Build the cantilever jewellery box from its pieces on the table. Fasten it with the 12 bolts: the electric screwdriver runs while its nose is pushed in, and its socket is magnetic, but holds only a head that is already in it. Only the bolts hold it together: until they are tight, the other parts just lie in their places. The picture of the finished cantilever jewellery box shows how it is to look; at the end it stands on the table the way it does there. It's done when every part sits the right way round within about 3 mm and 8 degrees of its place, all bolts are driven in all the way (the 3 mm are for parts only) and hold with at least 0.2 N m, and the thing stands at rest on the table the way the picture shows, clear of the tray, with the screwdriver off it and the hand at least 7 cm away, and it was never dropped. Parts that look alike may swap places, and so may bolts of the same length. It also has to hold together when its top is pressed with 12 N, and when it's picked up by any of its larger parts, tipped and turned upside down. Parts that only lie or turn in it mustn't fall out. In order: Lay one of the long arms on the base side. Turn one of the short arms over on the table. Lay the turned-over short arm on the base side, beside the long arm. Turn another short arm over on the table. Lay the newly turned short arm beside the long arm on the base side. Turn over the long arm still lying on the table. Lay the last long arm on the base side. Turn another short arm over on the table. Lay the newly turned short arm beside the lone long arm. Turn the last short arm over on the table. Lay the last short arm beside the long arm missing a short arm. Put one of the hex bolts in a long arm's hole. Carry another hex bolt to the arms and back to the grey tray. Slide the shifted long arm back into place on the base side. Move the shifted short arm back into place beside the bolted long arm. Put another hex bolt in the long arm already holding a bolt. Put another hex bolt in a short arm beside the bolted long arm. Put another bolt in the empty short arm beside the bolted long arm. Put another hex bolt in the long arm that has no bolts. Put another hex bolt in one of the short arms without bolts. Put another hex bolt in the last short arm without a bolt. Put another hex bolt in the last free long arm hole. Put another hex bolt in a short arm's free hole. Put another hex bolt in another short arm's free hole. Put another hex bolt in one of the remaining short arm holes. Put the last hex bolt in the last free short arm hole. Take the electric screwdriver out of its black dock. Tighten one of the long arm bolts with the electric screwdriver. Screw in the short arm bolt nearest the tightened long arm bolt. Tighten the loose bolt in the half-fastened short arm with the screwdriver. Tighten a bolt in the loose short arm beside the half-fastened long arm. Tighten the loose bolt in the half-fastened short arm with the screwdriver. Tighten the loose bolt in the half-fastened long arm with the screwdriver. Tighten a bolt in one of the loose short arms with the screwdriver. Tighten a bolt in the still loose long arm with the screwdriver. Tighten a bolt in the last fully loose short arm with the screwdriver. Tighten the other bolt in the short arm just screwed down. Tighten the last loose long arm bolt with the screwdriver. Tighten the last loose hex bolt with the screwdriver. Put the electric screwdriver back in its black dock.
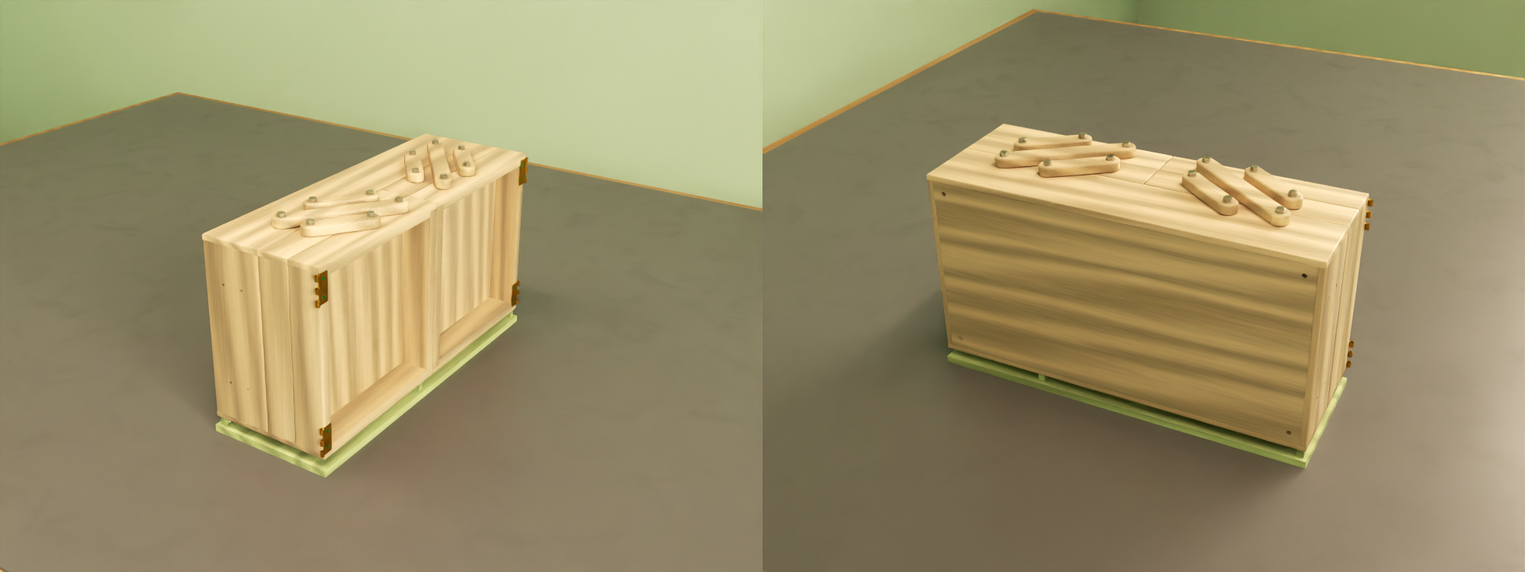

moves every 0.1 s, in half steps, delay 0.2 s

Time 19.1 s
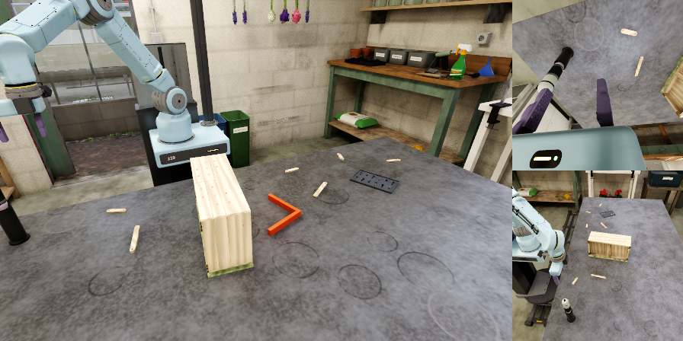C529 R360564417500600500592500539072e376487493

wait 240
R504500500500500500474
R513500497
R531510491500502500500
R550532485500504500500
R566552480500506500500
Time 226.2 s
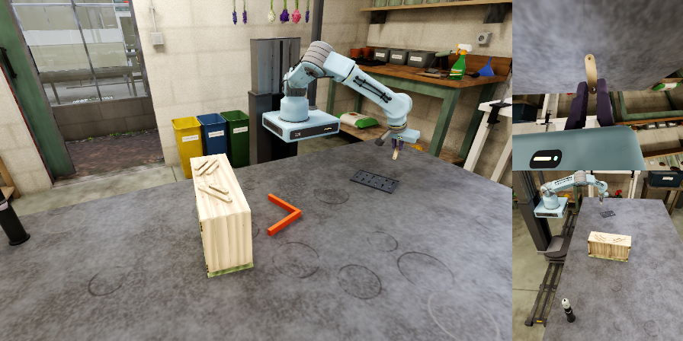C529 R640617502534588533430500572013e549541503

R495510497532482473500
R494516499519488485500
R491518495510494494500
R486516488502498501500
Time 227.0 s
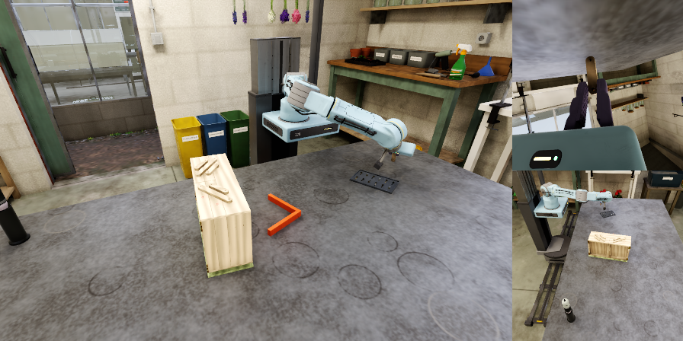C529 R636622497543569558420500560014e544558500

R491514486468500524500e529446510
R493514487468500524500
R492516489469500525500
R496516491468500524500
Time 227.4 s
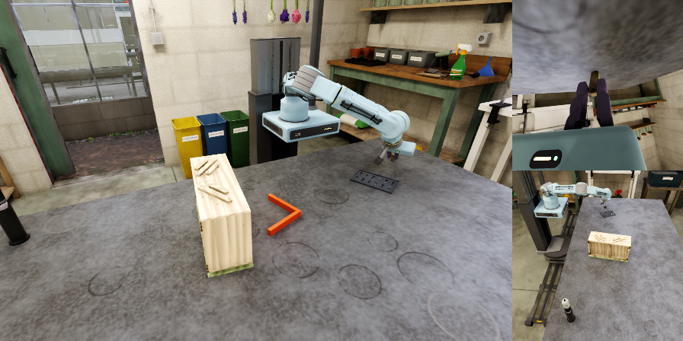C529 R633625494530587540420500560014e549546502

R496516494468500522500
R496516494468500522500
R496516494471500521500
R497514496477500518500
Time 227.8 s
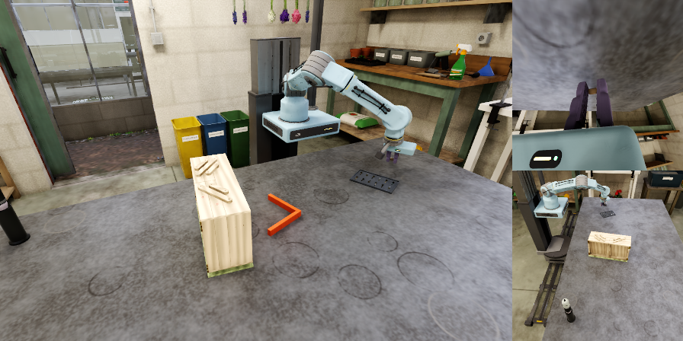C529 R632628492514597519420500560014e560536506

R499512497485500512500
R498512499492500507500
R498510499496500503516
hold
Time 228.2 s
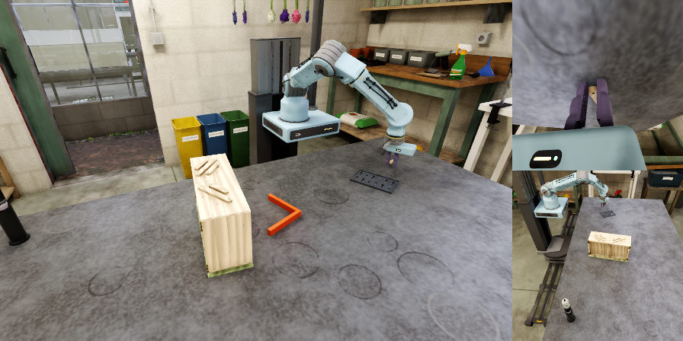C529 R632631492503600504420500560014e567532508

hold
hold
hold
hold
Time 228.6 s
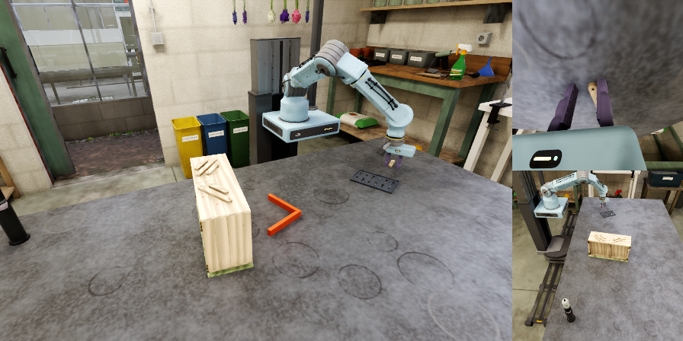C529 R631632492503600503420500560030e568532508

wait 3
R500498500
R500484500
R499470502500502500538
R500468504499516502500
R504476509499532502500e502480510
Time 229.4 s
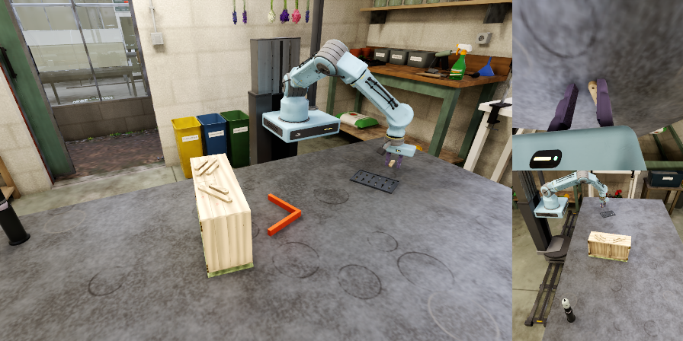C529 R631630492503600503420500560030e567529509

R513482514499550502500
R517488515499564502500
R519488516499572502500
R517488515499574502500e521480515
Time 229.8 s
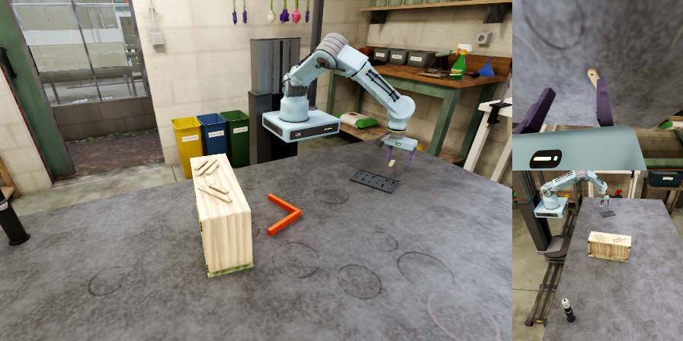C529 R633625494502600502440500580068e570525512

R517488515499574502500
R519488516499574502500
R520486517500574500500
R519486516500572500500
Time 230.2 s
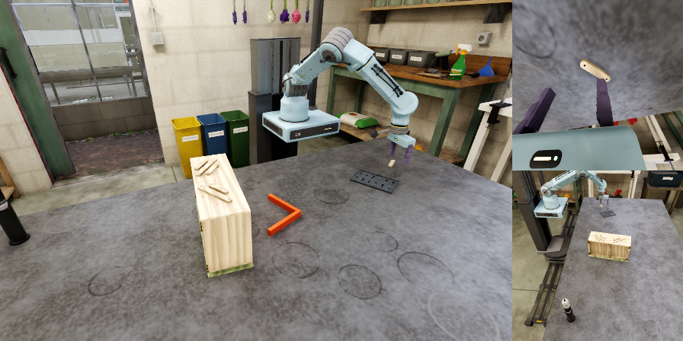C529 R637622497502600500492500600068e575520516

R517488515501570503500e522486518
R515490514501560503500
R511496510502544501500
R505502507500528500500
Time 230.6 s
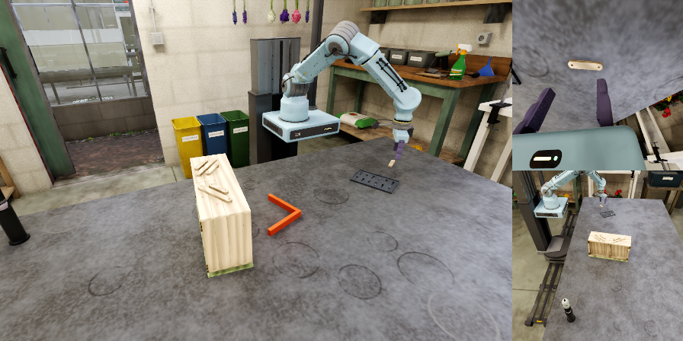C529 R641619501501600500543500590068e580517520

R503510504500514500500
R501512503
R500508500500500500500
hold
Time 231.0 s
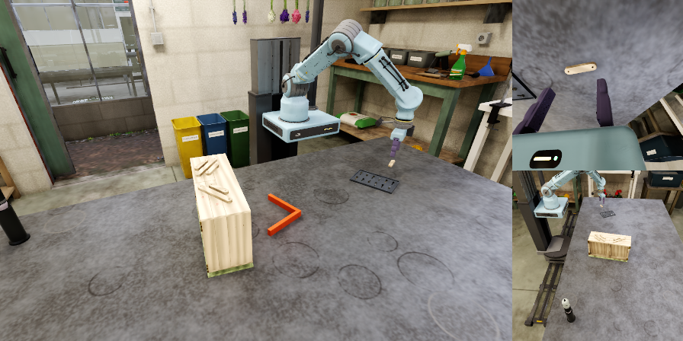C529 R642620502500600500559500580068e582517521

hold
hold
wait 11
R500504500
R500514500
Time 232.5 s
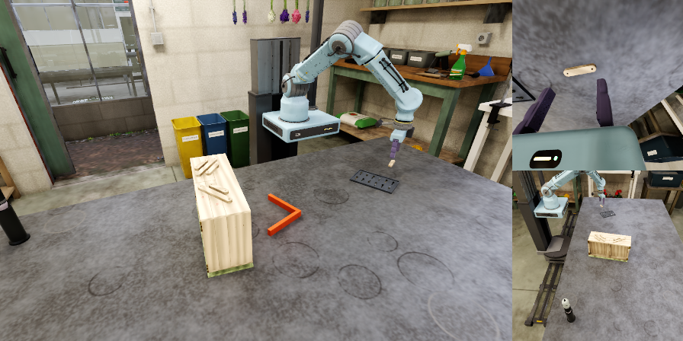C529 R642621502500600500559500581068e582517521

R500526500
R498538499500502500500
R498542499
R498532499
